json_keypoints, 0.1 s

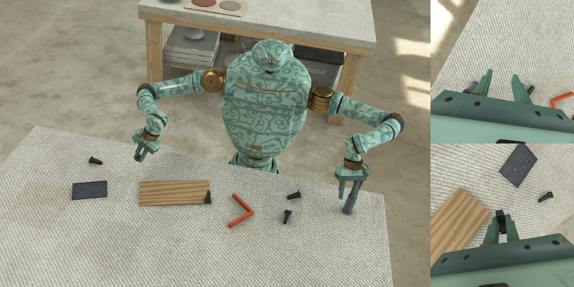R 444 -478 148, 16 -36 -92, -29 -91 31, 15. L 495 389 219, 32 9 -94, 32 -95 2, 42. Base. Camera 1770 53 1441, -75 -12 -65, -21 98 7
{"right": {"points": [425.1, -433.8, 258.3, 449.4, -461.6, 142.7, 439.1, -493.6, 153.7]}, "left": {"points": [456.6, 378.2, 331.8, 505.2, 359.8, 219.3, 485.2, 418.2, 218.1]}, "base": [0.0, 0.0, 0.000]}

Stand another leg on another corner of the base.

{"right": {"points": [457.1, -401.2, 230.5, 488.5, -452.8, 126.3, 478.5, -468.7, 133.2]}, "left": {"points": [457.1, 378.3, 336.3, 505.4, 359.9, 223.7, 485.4, 418.3, 222.5]}}
